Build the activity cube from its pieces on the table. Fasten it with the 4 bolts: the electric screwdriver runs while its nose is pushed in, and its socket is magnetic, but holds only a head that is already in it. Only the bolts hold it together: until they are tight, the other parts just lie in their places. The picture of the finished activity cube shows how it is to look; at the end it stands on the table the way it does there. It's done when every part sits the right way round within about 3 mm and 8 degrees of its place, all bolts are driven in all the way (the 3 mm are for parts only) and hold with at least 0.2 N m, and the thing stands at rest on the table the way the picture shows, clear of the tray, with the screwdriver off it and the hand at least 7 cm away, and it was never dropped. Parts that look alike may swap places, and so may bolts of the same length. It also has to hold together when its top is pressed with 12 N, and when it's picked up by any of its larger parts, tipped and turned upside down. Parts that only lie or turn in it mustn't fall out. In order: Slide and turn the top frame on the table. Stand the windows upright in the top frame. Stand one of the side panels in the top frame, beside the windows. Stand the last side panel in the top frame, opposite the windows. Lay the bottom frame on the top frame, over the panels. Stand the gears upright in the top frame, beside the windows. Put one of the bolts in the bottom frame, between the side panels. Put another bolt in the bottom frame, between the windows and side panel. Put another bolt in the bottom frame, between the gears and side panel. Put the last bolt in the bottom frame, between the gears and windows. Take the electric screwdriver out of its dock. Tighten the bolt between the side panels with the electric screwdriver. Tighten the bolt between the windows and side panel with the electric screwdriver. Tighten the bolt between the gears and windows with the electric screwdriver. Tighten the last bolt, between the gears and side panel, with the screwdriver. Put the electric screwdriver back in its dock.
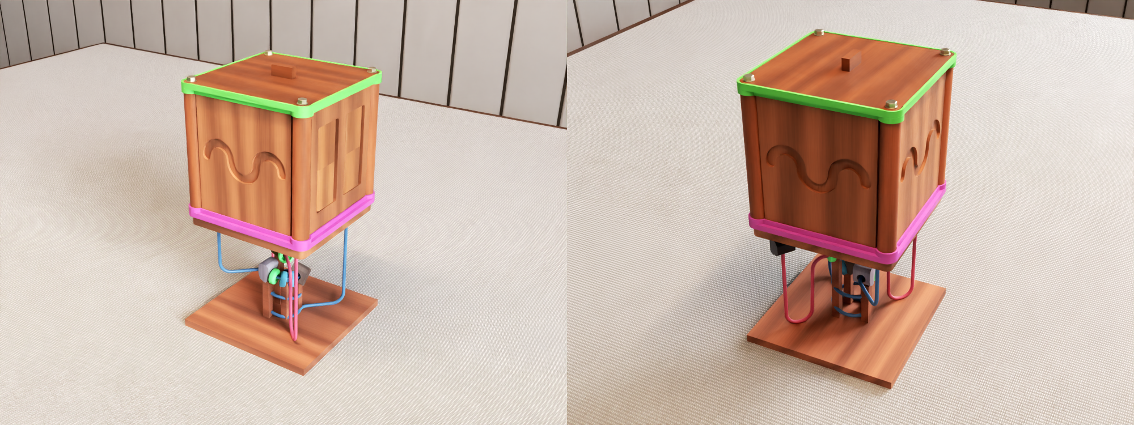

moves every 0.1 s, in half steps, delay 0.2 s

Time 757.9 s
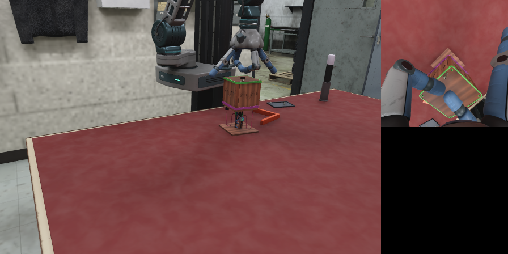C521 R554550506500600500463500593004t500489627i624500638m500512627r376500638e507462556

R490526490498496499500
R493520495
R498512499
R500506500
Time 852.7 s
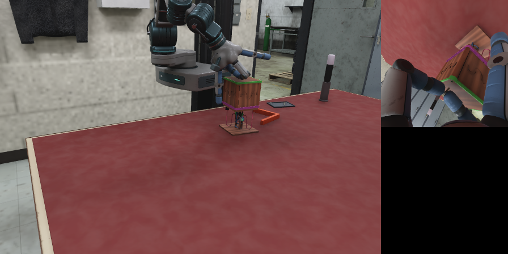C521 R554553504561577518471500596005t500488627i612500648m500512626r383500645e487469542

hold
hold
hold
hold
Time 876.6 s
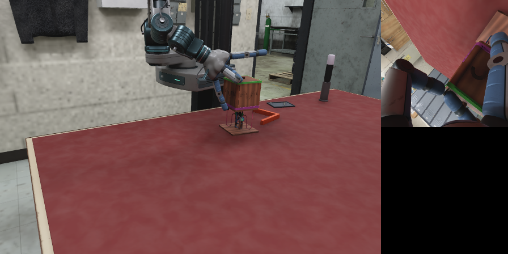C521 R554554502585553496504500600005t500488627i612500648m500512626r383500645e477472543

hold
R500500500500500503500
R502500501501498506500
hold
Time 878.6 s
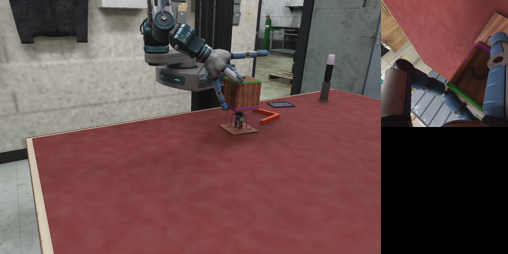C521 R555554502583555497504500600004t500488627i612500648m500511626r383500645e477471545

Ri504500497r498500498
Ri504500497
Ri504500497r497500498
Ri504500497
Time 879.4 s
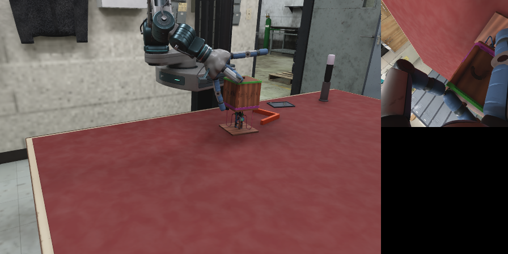C521 R554554502583555497504500600003t500489627i618500643m500511626r380500642e477471545

Rr499500499
hold
Rm500500499
Ri501500500
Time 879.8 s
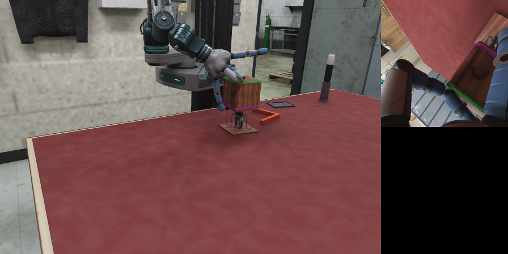C521 R554554502583555497504500600004t500489627i620500641m500511628r378500640e477471545

hold
Rt500500501
hold
Ri501500499r499500499
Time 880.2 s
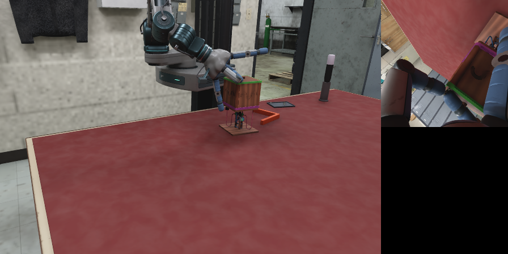C521 R554554502583555497504500600004t500489627i622500640m500511627r378500640e477471545

Rt500500499
hold
hold
hold
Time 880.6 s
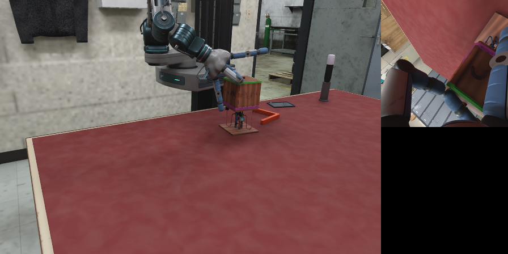C521 R554554502583555497504500600004t500488628i622500640m500511627r378500640e477471545

hold
hold
R500500500500498500500
R499500502502496501500
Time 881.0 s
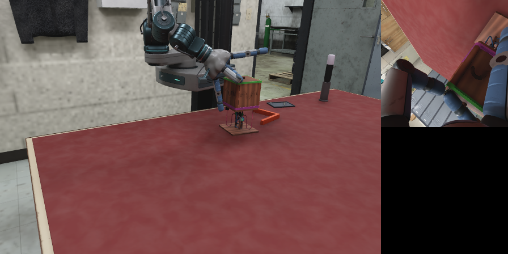C521 R554554502583555497504500600004t500488627i622500640m500511627r377500639e477471545

R499500502500496503500
hold
R500500500500498500500
R500500500
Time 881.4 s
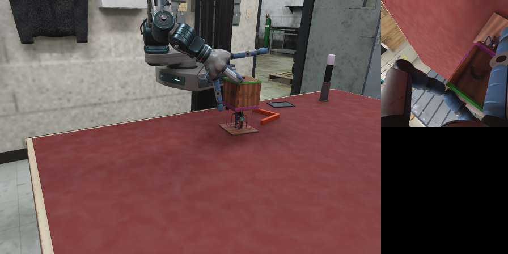C521 R554554502583556499502499600004t500488627i622500640m500511627r377500639e477472544

hold
hold
Ri499500501m500499500r501500501
Rr502500501
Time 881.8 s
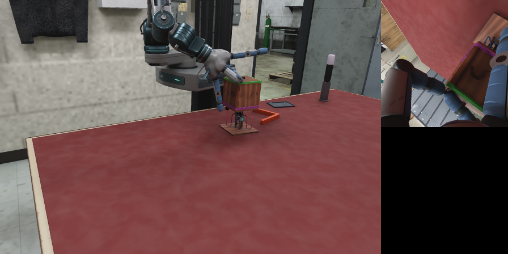C521 R554554502583556499501499600004t500488627i623500640m500512627r377500639e477472544

Ri498500501r502500502
Ri499500501r502500502
R500500500500500497500i498500501r503500502
Ri498500502r501500501
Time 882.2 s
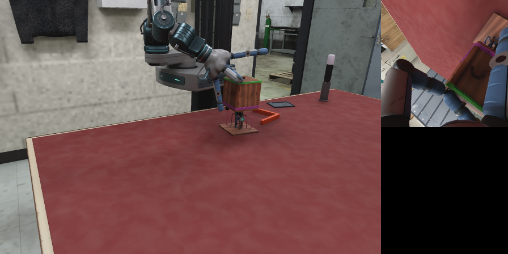C521 R554554502583556499501499600004t500488627i621500641m500511627r379500641e477472544

R500500500500502497500i499500501
hold
Ri501500499m500501500r499500499
Ri502500498r498500498
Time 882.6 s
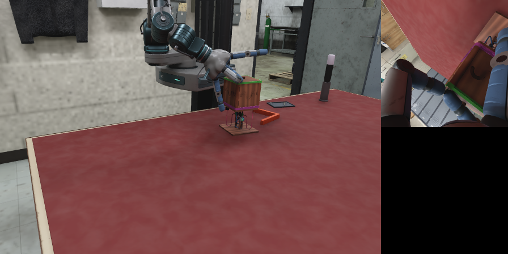C521 R554554502584555499501500600003t500488627i620500642m500511627r380500642e477472543

hold
Ri501500499
Rr501500500
Ri499500501m500499500r501500501
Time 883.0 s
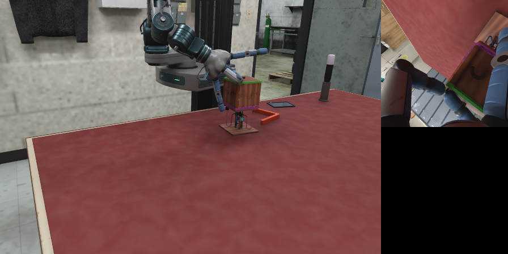C521 R554554502584554499502500600004t500488627i621500641m500512627r379500641e477472544

Ri498500501r502500502
Ri498500502r502500502
Ri498500502
hold
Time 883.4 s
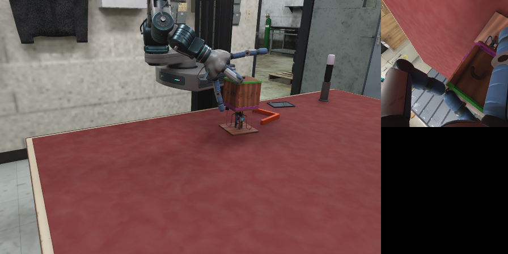C521 R554554502584554499502500600004t500488627i620500641m500511627r379500641e477472544

Ri500500499
Ri502500498
Ri501500499r499500499
Ri501500499
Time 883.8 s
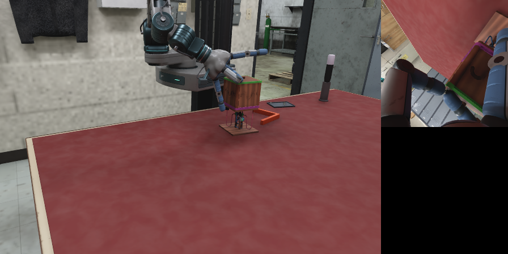C521 R554554502584554499502500600004t500488627i619500643m500511627r381500642e477472544

Rr498500499
Ri501500499
Rr499500499
Rm500501500r499500499
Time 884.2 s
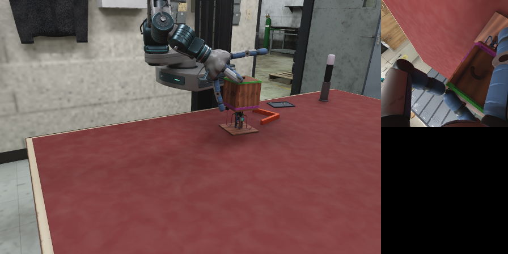C521 R554554502584554499502500600004t500488627i620500641m500511627r380500641e477472544

Rr499500499
Rr499500499
hold
Rm500499500
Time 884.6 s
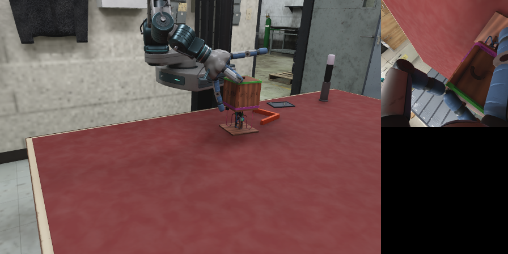C521 R554554502584554499502500600004t500488627i621500641m500511627r378500640e477472544

Ri499500501r501500500
Ri498500502r501500501
Ri497500502r503500502
Rr503500503
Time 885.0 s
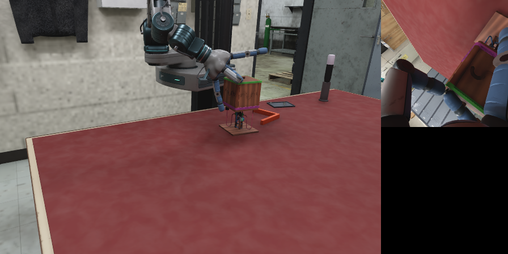C521 R554554502584554499502500600004t500488627i621500641m500511627r378500640e477472544

Ri500500501r502500502
Ri501500499
Rr499500499
Ri501500499r497500497
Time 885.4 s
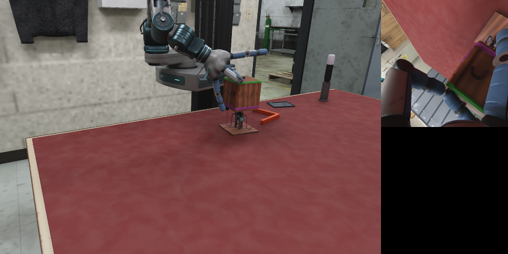C521 R554554502584554499502500600004t500488627i618500643m500511627r381500643e477472544

Ri503500498
hold
hold
hold
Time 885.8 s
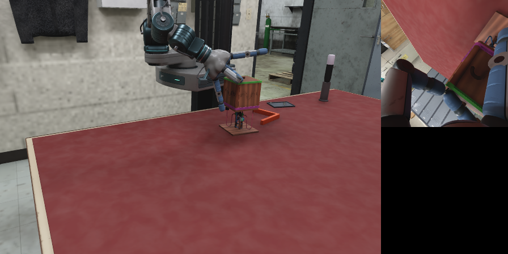C521 R554554502584554499502500600004t500488627i620500642m500511627r379500641e477472544

Ri501500499r499500499
hold
hold
hold
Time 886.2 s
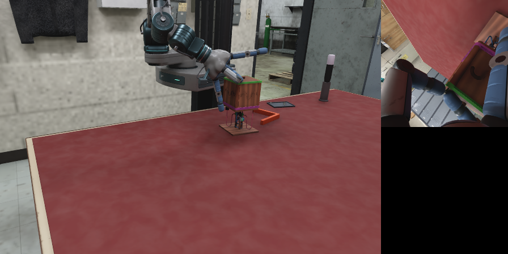C521 R554554502584554499502500600004t500488627i622500640m500511627r378500640e477472544

R497500500501500496500
R497500500501500491500m500501500
R497498500500500490500
R500498500500500490500
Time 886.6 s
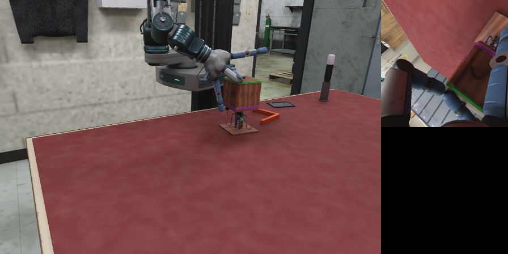C521 R554554502585553499502500600004t500488627i622500640m500511627r377500640e477473543

R500498500500500490500
R498500499500500490500i502500498r498500498
R497498500500500490500
R500500500500500500500r499500499
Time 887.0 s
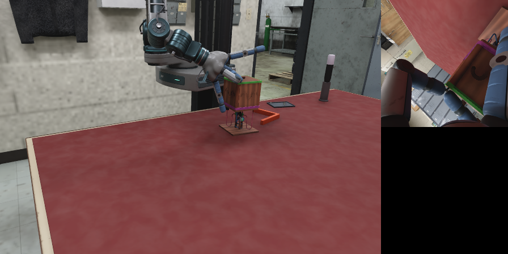C521 R554554502588547499502500600004t500488627i622500640m500512627r377500640e475475541

hold
hold
hold
hold
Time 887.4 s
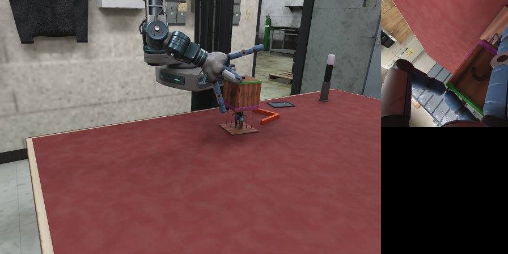C521 R554554502589545499502500600004t500488627i624500638m500512627r376500638e475476540

hold
hold
hold
hold
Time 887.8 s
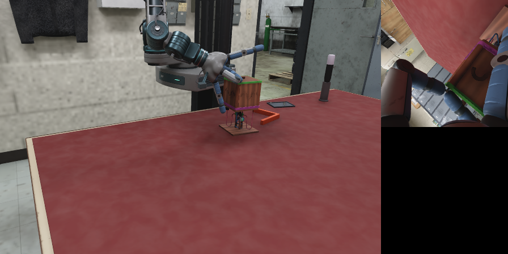C521 R554554502589546499502500600004t500488627i624500638m500512627r376500638e475476540

hold
hold
hold
hold
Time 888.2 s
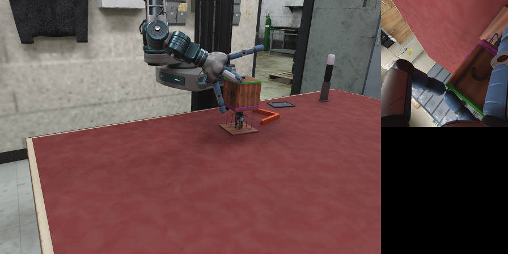C521 R554554502589546499502500600004t500488627i624500638m500512627r376500638e475476540

hold
hold
hold
hold
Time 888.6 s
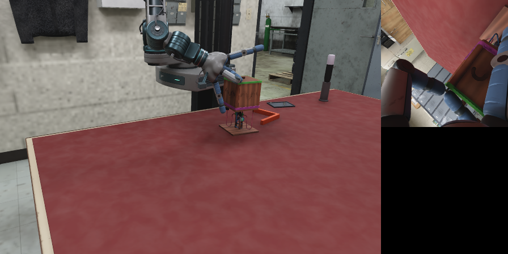C521 R554554502589546499502500600004t500488627i624500638m500512627r376500638e475476540

hold
hold
hold
hold
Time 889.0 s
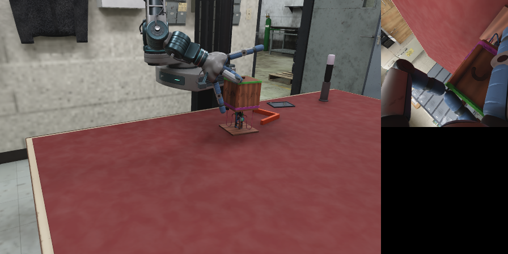C521 R554554502589546499502500600004t500488627i624500638m500512627r376500638e475476540

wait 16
Rt500498500m500501500
Rt500496500m500504500
hold
hold
hold
hold
